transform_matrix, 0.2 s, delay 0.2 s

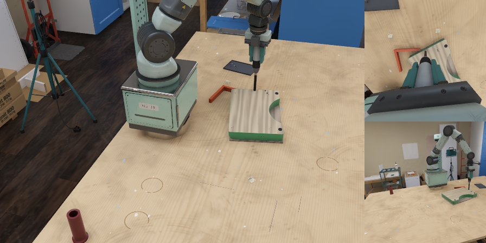R 299 290 954, 1 4 -100, 100 -9 0, 32. Camera 557 -1236 1749, -30 76 -58, 94 34 -5
matrix: 0.093 0.996 0.007 0.299 0.995 -0.093 0.037 0.290 0.038 0.004 -0.999 0.954; gripper: 0.032

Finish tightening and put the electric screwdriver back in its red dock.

matrix: 0.095 0.995 0.003 0.299 0.995 -0.095 0.034 0.290 0.034 0.000 -0.999 0.952; gripper: 0.000
